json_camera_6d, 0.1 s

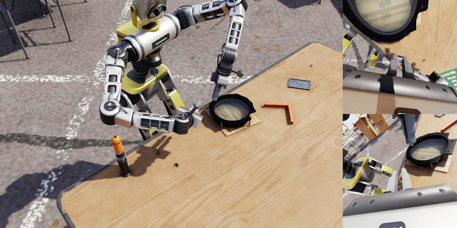R 105 -16 1509, 32 -30 90, 89 42 -17, 12. L 205 -82 1560, -24 85 48, -3 48 -87, 14. Base. Camera 1188, -8 -73 -68
{"right": {"position": [0.105, -0.016, 1.509], "rotation": [0.327, -0.856, -0.401, 0.891, 0.421, -0.173], "gripper": 0.012}, "left": {"position": [0.205, -0.082, 1.560], "rotation": [0.971, 0.223, 0.089, -0.031, 0.485, -0.874], "gripper": 0.014}, "base": [0.000, 0.000, 0.000]}

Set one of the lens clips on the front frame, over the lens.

{"right": {"position": [0.099, -0.011, 1.506], "rotation": [0.328, -0.855, -0.401, 0.891, 0.421, -0.169], "gripper": 0.012}, "left": {"position": [0.212, -0.072, 1.560], "rotation": [0.976, 0.110, 0.188, 0.102, 0.534, -0.839], "gripper": 0.009}, "base": [0.000, 0.000, 0.000]}
